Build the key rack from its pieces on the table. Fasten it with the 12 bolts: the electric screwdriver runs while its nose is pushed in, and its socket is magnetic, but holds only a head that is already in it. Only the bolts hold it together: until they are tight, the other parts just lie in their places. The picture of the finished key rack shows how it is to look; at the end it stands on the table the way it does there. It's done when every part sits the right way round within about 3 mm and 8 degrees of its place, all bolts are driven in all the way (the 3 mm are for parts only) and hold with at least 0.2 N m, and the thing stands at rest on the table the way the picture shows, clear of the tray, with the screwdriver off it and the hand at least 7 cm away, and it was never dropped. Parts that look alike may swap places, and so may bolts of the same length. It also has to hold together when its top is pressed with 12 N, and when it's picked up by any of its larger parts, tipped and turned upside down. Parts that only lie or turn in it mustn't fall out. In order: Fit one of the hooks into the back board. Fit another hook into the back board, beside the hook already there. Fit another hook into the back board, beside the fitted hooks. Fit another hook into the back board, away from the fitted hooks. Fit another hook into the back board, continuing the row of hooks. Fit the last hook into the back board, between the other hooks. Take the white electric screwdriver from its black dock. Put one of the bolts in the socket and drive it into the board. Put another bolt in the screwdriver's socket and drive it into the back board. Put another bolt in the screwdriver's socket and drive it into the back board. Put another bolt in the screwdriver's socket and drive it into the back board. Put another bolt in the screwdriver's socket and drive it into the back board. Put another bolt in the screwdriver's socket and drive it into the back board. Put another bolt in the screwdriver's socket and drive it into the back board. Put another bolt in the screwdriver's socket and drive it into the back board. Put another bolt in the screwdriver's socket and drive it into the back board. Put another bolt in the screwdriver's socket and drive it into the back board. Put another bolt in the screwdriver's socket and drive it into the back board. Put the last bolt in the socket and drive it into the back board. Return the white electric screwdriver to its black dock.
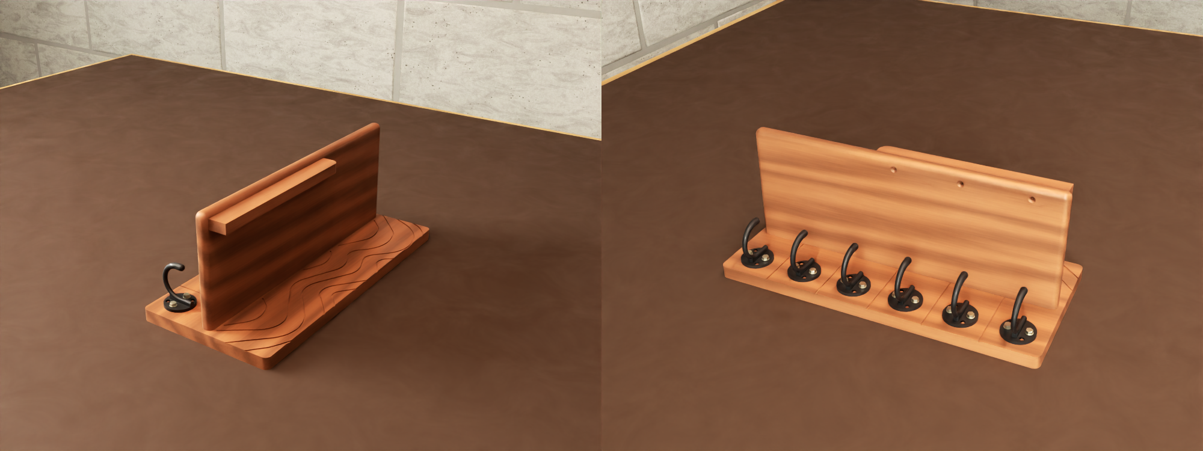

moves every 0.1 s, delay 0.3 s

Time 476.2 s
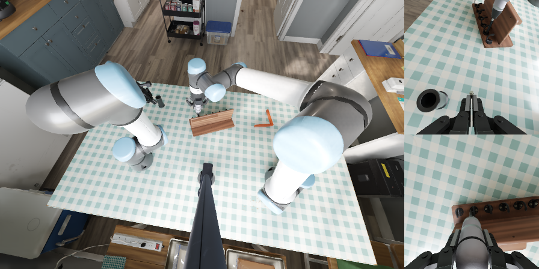C565 R497672374500600502599500513035 L428680390559580490505484401002

L548494477503504485500
L550495475503504485500
L551495473503504485500
L550496474504503485500
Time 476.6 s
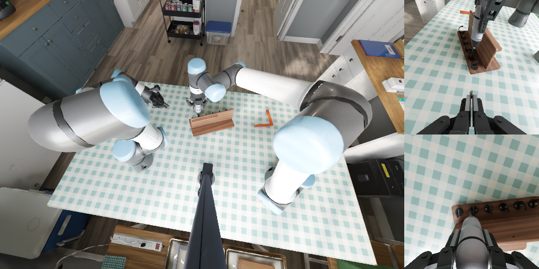C565 R497672374500600502599500513035 L449676380573568487495487401002

L547498477504502485500
L543501479503502487500
L536504482503502489500
L527505486503501491500
